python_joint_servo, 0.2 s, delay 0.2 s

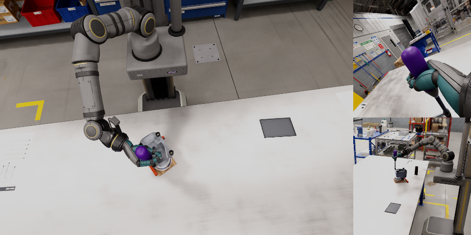R joints 41 58 34 78 66 55 -38, 612 43 269, -8 98 -19, 100 6 -7, 0, tips 13 45 100, 19 48 102, 4 38 100. Torso joints 579. Base. Camera 801 109 870, -46 0 -89, 9 100 -4
arm.servo_j([0.710, 1.005, 0.599, 1.366, 1.149, 0.962, -0.669])
arm.gripper.move(0.000)
arm.move_thumb(0.013, 0.045, 0.100)
arm.move_index(0.019, 0.048, 0.102)
arm.move_middle(0.004, 0.038, 0.100)
torso.move(0.579)
base.move(0.000, 0.000, 0.000)

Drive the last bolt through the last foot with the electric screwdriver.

arm.servo_j([0.724, 1.006, 0.612, 1.399, 1.162, 0.945, -0.729])
arm.move_thumb(0.018, 0.073, 0.081)
arm.move_index(0.017, 0.030, 0.093)
arm.move_middle(0.005, 0.033, 0.098)
